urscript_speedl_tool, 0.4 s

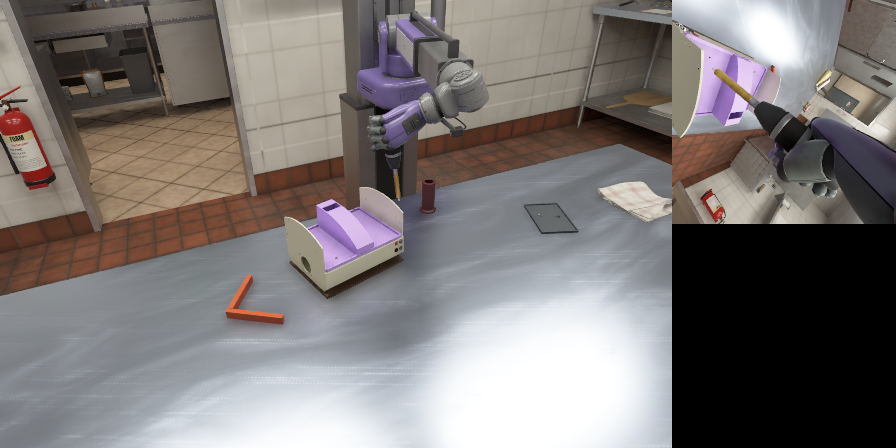R 51 391 978, -69 26 67, -59 32 -74, 0, tips 36 66 101, 19 31 75, 6 29 74, -8 26 68, -19 29 64. Base. Camera 711, -3 53 84, 100 6 0

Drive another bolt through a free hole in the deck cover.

speedl(in_tool([0.046, 0.051, 0.034, 0.26, -0.05, 0.21]), a=5)
rq_move(255)
set_thumb([-0.003, -0.001, 0.001])
set_index([0.000, 0.000, 0.000])
set_middle([0.000, 0.000, 0.000])
set_ring([0.000, 0.000, 0.000])
set_little([0.000, 0.000, 0.000])
set_base([0.000, 0.000, 0.000])
